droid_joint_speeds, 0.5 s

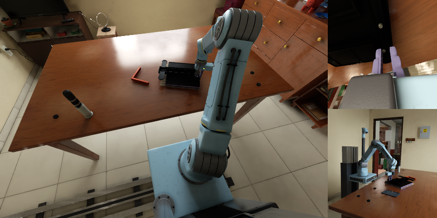R joints 26 40 7 93 -22 59 -10, 562 -197 64, -6 2 -100, -37 -93 0, 16. Torso joints 415. Base. Camera 7 168 628, 52 -13 -84, -24 -97 0

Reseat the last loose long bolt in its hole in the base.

[0.00, 0.00, 0.00, 0.00, 0.00, 0.00, 0.00, 0.81, 0.000, 0.000, 0.000, 0.000]
